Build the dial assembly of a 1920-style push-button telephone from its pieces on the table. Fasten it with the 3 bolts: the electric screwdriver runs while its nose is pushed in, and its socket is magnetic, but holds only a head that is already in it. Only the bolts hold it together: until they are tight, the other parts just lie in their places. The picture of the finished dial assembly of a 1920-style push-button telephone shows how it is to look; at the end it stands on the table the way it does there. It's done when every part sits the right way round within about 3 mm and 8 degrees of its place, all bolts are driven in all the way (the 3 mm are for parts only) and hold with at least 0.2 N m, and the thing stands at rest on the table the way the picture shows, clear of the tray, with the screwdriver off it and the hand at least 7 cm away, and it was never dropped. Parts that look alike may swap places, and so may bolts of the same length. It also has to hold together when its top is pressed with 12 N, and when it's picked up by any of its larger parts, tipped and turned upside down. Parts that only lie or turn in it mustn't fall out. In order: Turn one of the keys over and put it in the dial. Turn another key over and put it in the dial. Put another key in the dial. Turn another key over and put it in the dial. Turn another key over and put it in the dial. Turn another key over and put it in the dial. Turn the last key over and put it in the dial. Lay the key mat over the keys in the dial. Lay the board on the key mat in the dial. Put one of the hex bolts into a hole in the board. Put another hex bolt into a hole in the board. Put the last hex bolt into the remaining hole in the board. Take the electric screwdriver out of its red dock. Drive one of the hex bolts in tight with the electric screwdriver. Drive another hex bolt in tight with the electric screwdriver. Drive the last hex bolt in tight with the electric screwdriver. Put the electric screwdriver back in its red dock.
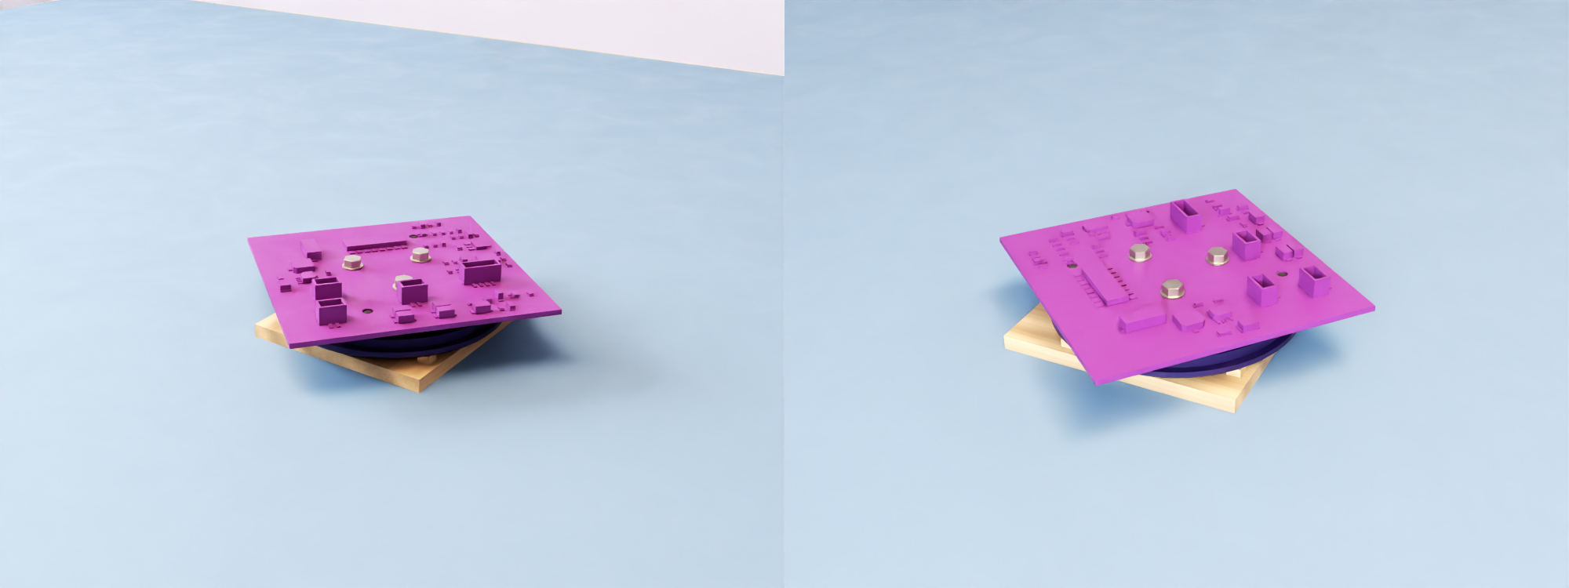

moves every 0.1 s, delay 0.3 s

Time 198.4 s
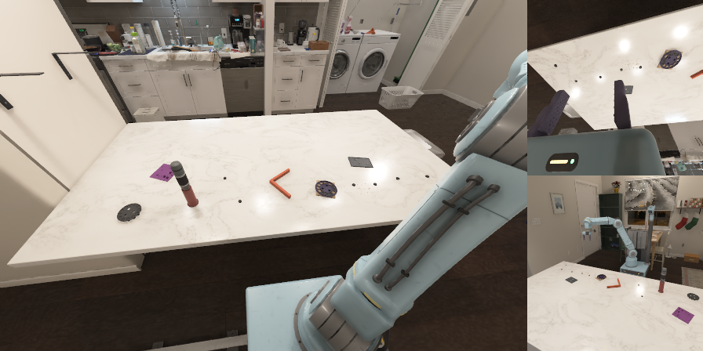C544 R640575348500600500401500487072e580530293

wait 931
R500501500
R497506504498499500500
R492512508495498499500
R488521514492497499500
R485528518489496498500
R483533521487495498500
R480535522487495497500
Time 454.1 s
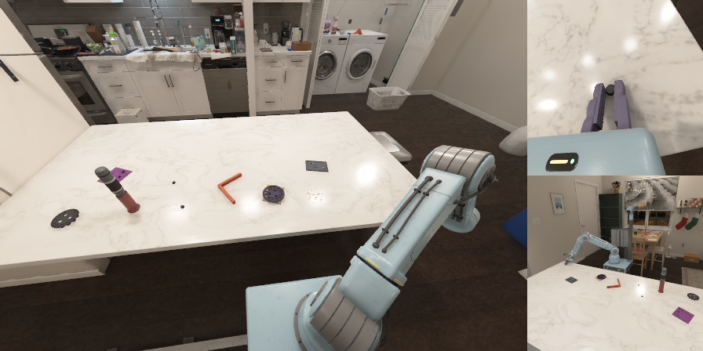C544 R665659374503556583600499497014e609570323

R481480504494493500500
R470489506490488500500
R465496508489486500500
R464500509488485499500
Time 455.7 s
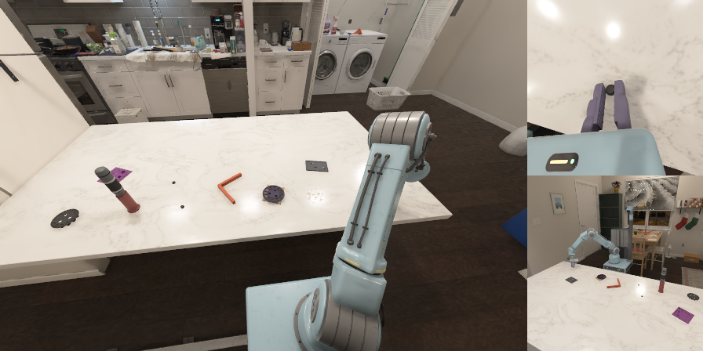C544 R613653384476592530577499564014e572554335

R467501508492486491500
R467501508493486491500
R467501508493485490500
R468501509494485490500
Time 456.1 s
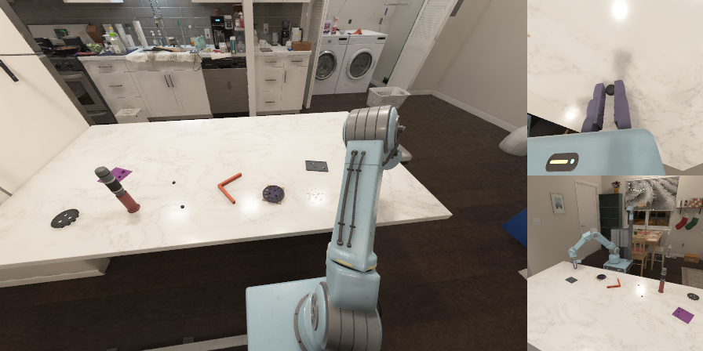C544 R598653387483598513561500579014e558554338

R467501509494485489500
R468500509495486489500
R467500509496486489500
R467499509496486489500
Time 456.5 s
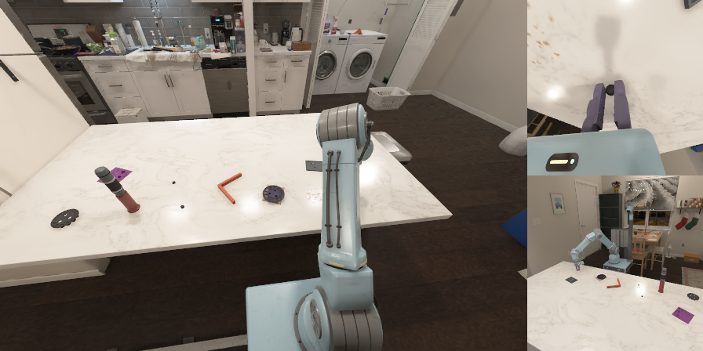C544 R584653391497600502541500591014e542555340

R467500510497486488500
R467500510497485488500
R467500511498485488500
R467500512499486488500
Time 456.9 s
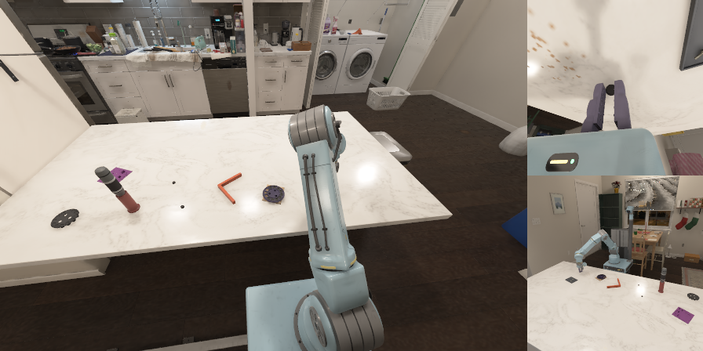C544 R570653395514599498521499598014e526557339

R467500512500486488500
R466500511500485488500
R467500511501485488500
R468499512502486489500
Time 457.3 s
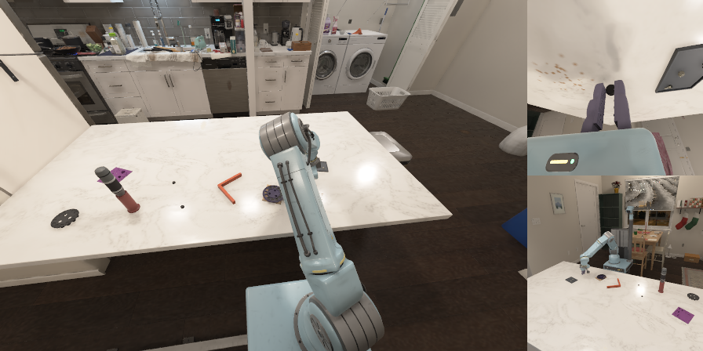C544 R555653400532595501498499600014e509561337

R467499512502486489500
R469501512502486489500
R478508508502490492500
R488514505502494495500
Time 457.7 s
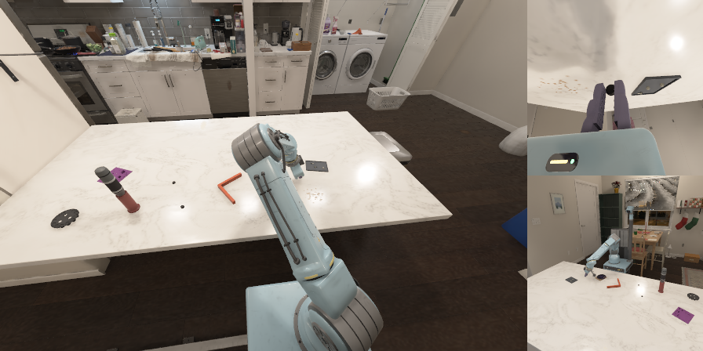C544 R540653405547588512476500597014e494566332

R496516502
R499514500500500500514
R500507500500500500509
R500502500
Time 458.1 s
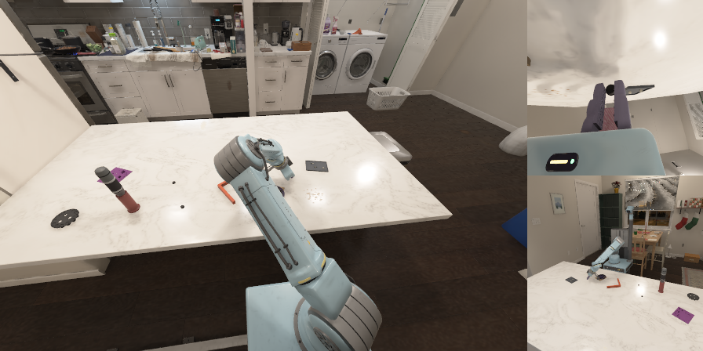C544 R534658407552583519466500594014e487573331

hold
R500499500500500501500
R501492500499497502500
R501486502498494504500
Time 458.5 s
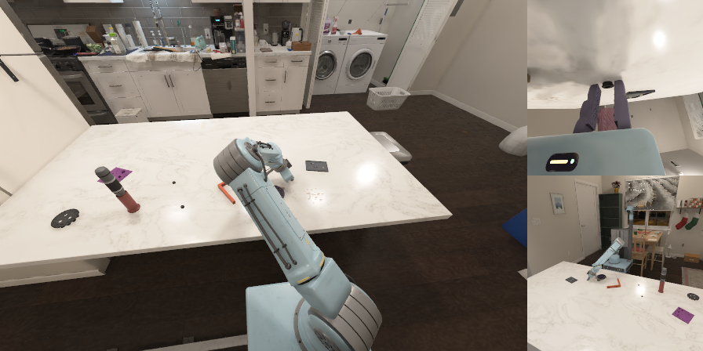C544 R534659407553583519466500594023e486574331

R500490501497490507500
R498497500496487509500
R497499500495485509500
R496500500495485509500
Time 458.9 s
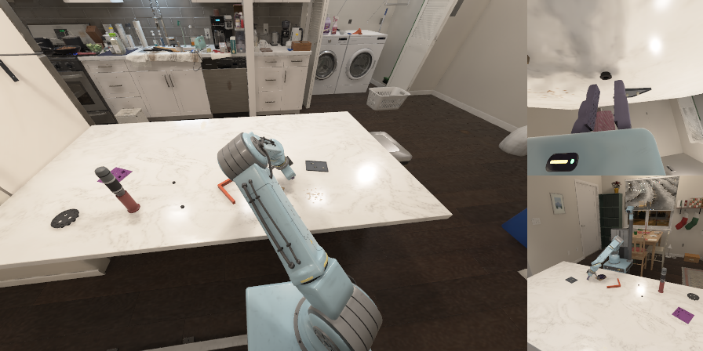C544 R534656407545586521457500590023e492567331

R496500500494486509500
R496500500493485509500
R497500499493485508500
R497500499493485508500
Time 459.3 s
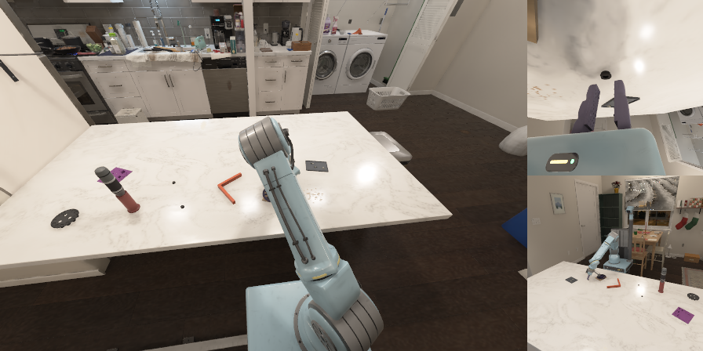C544 R532656407529593522438500579023e506558332

R497500499492485508500
R498500499492485507500
R497500499492485506500
R498500498491485506500
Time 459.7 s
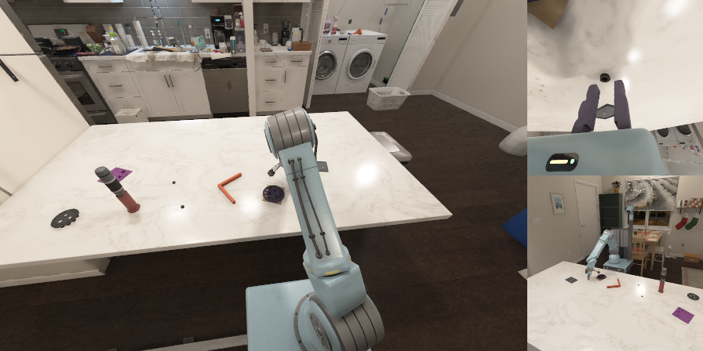C544 R531656407513598516422500562023e519555335

R498500498490486505500
R498499498490486504500
R498499499490485504500
R499499499490485504500
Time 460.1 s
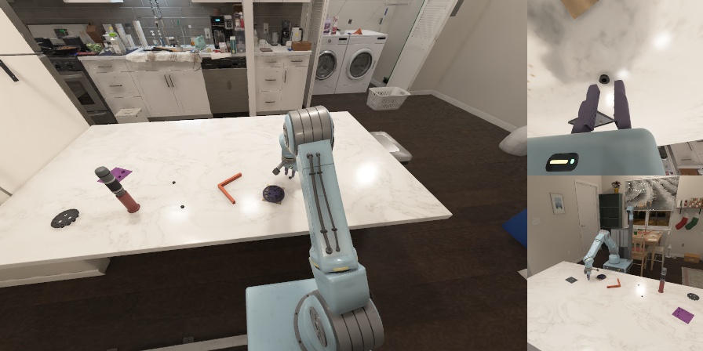C544 R530656406502600504410500543023e528556339

R499500498490485503500
R499500497490486503500
R499500497489485502500
R499500498489485501500
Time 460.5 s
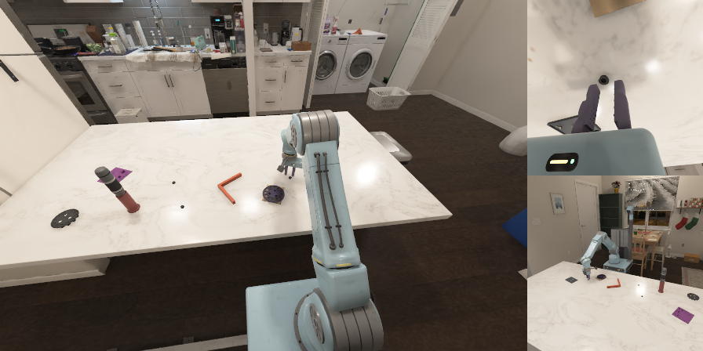C544 R529655405498599488402500521023e533560343

R499499498490486500500
R500499498490486500500
R500499498489485500500
R500499498489485499500
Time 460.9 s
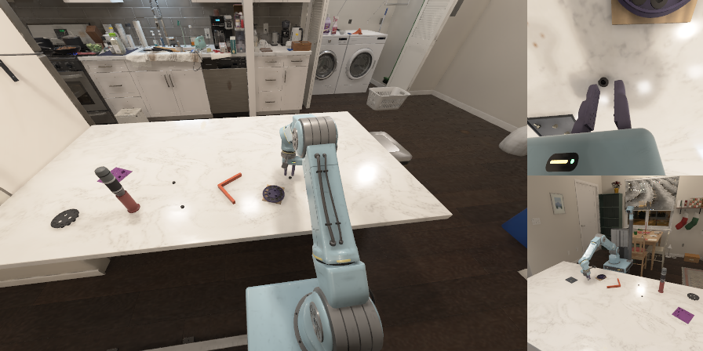C544 R529655404501596472400500499023e534566347

R500498498489485498500
R500499499490486497500
R501499499492488497500
R500499499494491498500
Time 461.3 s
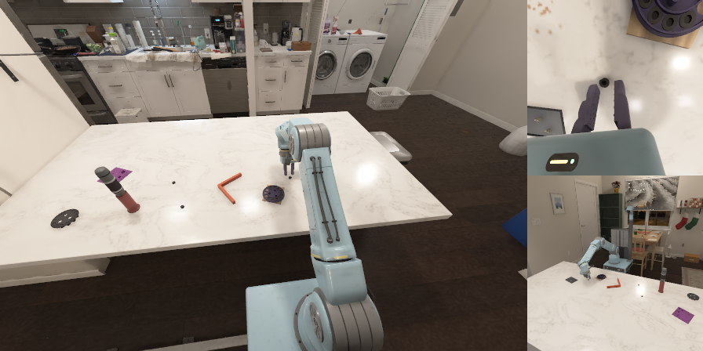C544 R529654403510590458403500476023e532573352

R500499500496494499500
R500500500497496499500
hold
hold
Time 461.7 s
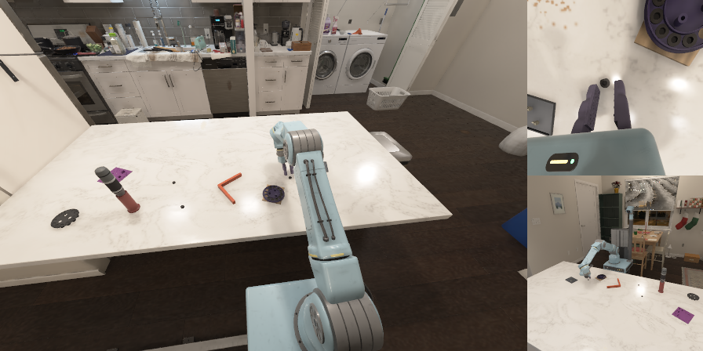C544 R529654403520585452407500462023e529578353

hold
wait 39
R503503499500499500500
R508509496500497500500
R509512496500497500500
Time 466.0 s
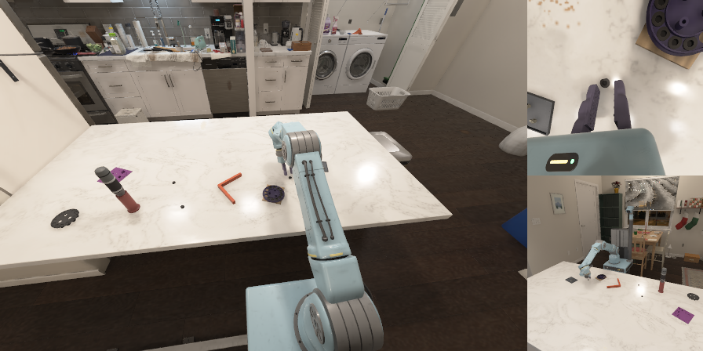C544 R529653403521585451408500461023e528579354

R505511498
R502508499
hold
hold
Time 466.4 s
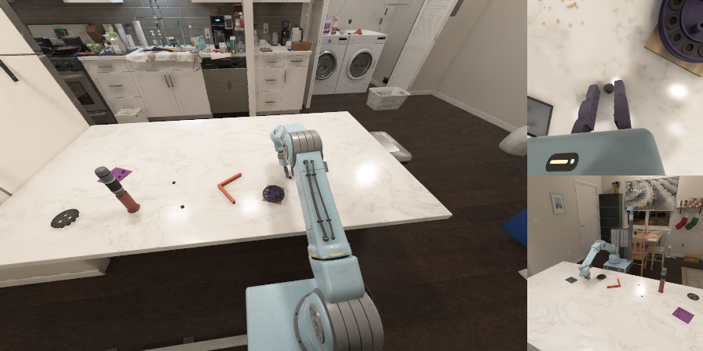C544 R532658402523585452409500458023e529579354

R500500500500500500489
hold
hold
hold
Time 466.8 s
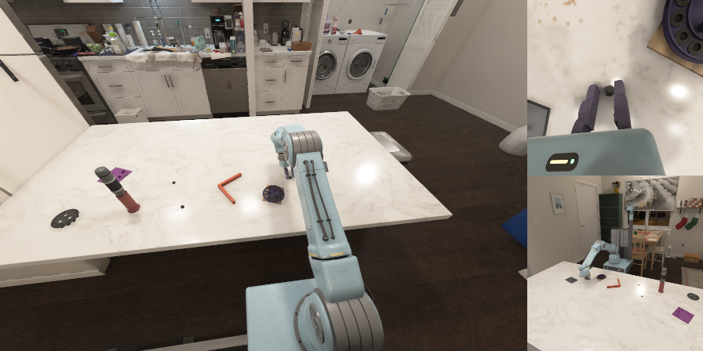C544 R532659402523585452409500458020e530579354

hold
R500500500500500500493
hold
hold
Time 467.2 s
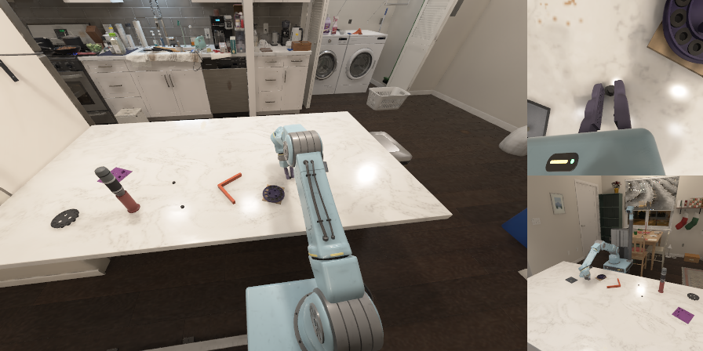C544 R532659402523585452409500458016e530579354

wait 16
R499496500
R499486500
R496477497500498500500
R488474491500494500500
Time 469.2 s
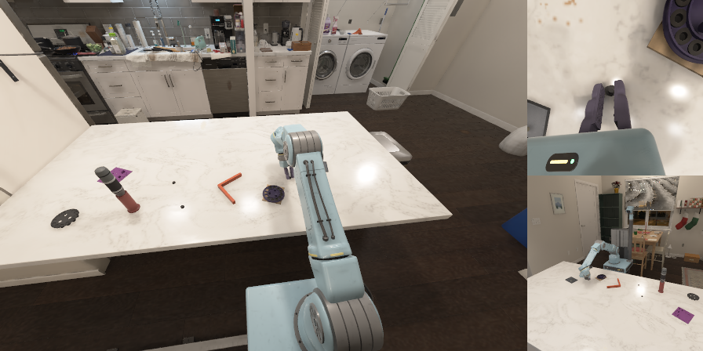C544 R532659402523585452409500458016e530579354

R479480484500491500500
R471490478500488500500
R466498474500486500500
R465500474500485500500
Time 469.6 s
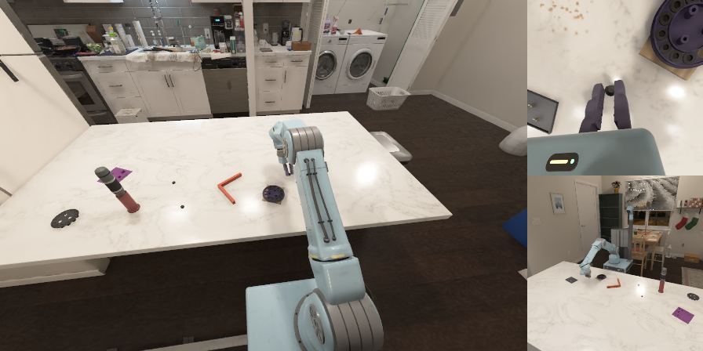C544 R528649399525585453412500452016e526570349

R467500475500486500500
R468500475500486500500
R473502480500489500500
R484509488500494500500
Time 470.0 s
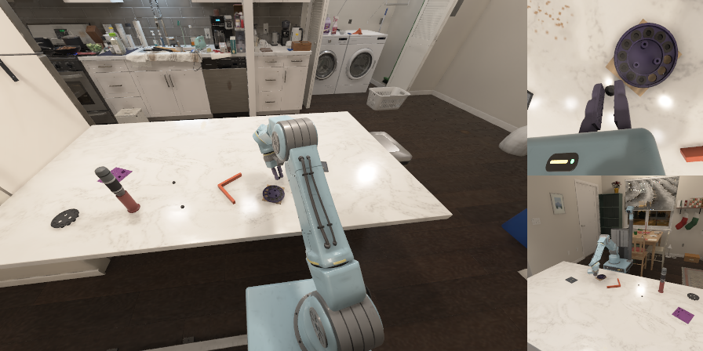C544 R514648388534585460424500435016e518562341

R495513496500498500500
hold
R500501500
hold
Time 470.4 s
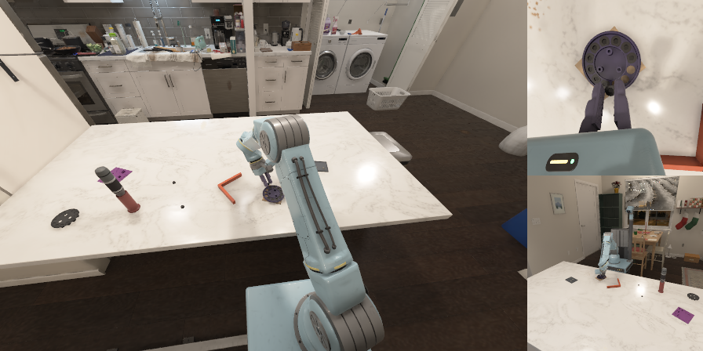C544 R505651380540585465433500425016e513561338

hold
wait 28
R500504500
R501509499
R501511498499500500500
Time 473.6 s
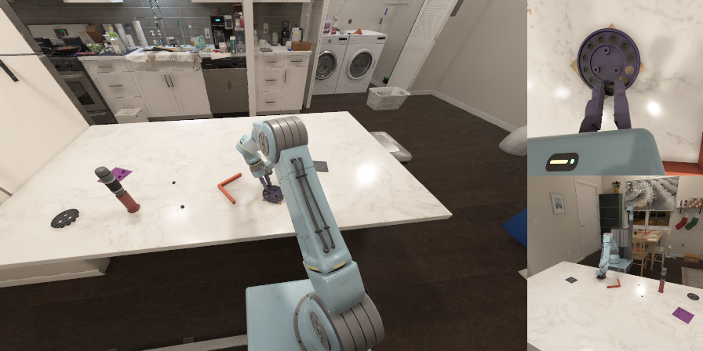C544 R505652380540585465433500425016e513561338

R500508498
R499505499
hold
hold
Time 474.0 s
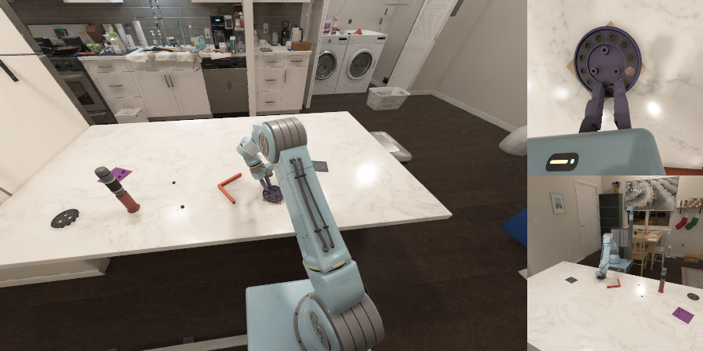C544 R505655380540585464433500425016e512563340

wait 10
R500500500500500500514
R500500500500500500504
hold
R500500499
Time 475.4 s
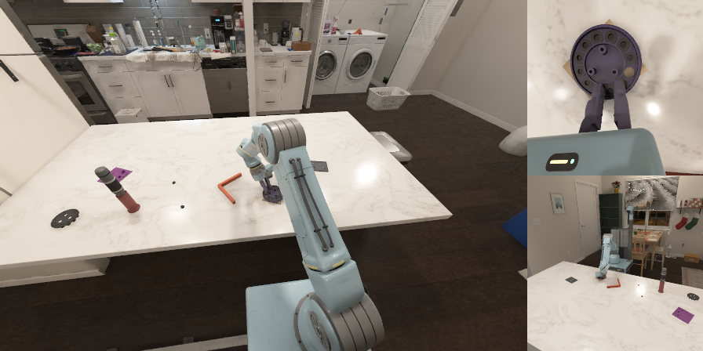C544 R505656380540585464433500425016e512563340

R499497499
R498492499
R497487498
R496484496
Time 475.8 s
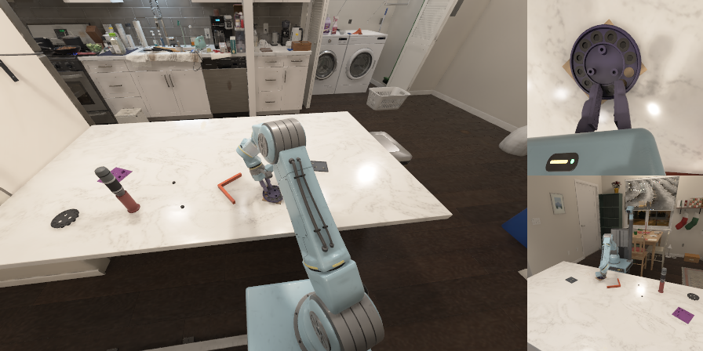C544 R505656379540584464433500425020e512562339

R496487496
R498494497
hold
hold
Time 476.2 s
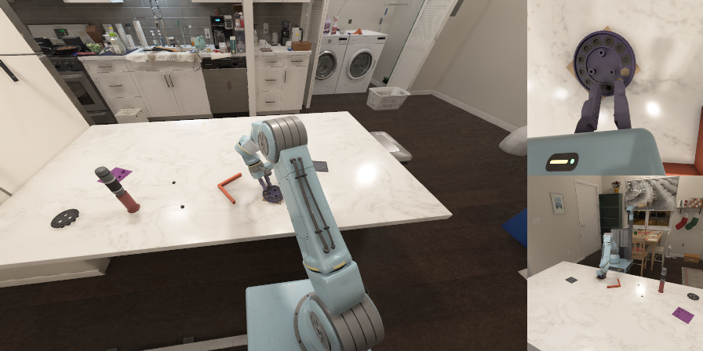C544 R503650378540585464433500425020e512559337

hold
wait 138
R494500499500497500500
R485500496499493499500
R476500493498488497500
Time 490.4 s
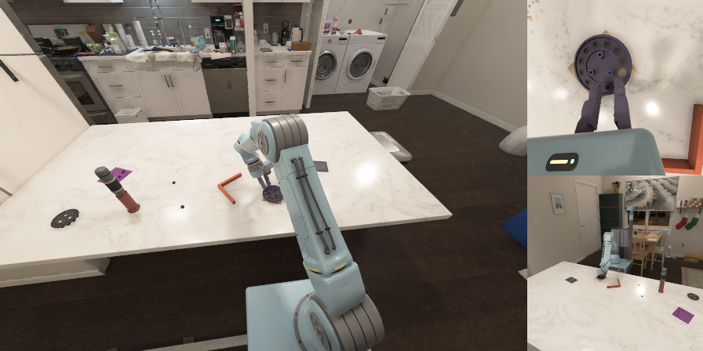C544 R503649378540585464433500425020e512559336

R471499491498485496500
R467499489497483496500
R467499489497483496500
R466500489498483496500
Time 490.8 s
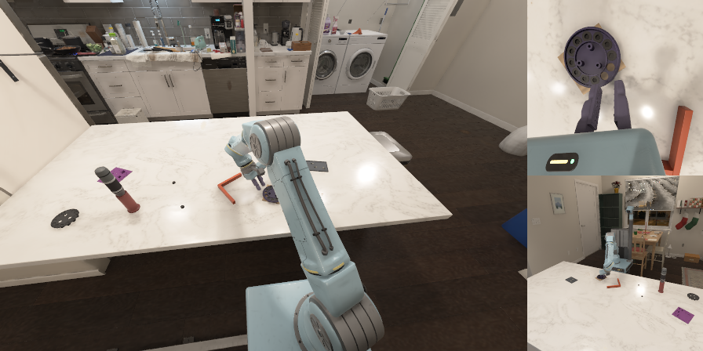C544 R494649375548582470447500415020e505560334

R466499489499484496500
R465499489499483496500
R466500489499483495500
R467500490499483495500
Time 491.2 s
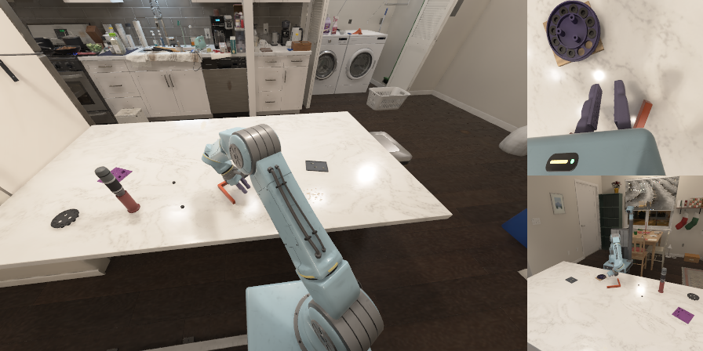C544 R479649370560578481470500405020e494563329

R467500491499483496507
R466499491500483496500
R465499491500483495500
R464499490501483495500
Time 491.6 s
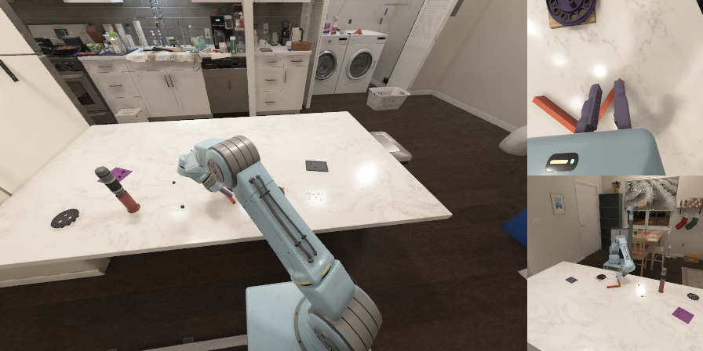C544 R464648365568573497496500400021e482567322

R464499490501483495500
R464499490501483495500
R464499491501483496500
R465499490502483496500
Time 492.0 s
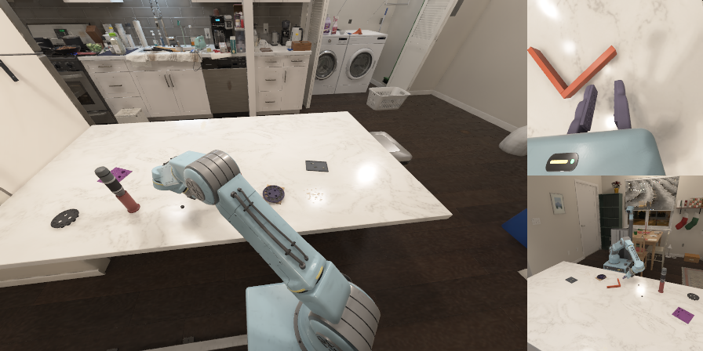C544 R448648361571568516522500402027e471573314

R464500489502483496500
R464500490502483496500
R463499491503483496500
R464500491503483496500
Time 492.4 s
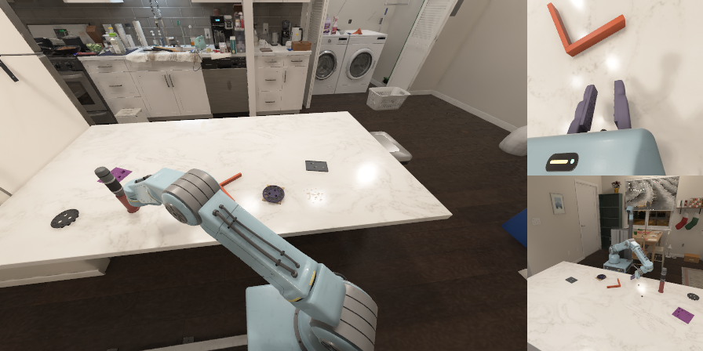C544 R432647356569563536547500411027e462579305

R464501491503483496500
R474506494502488498500
R487514497501494499500
R496513500
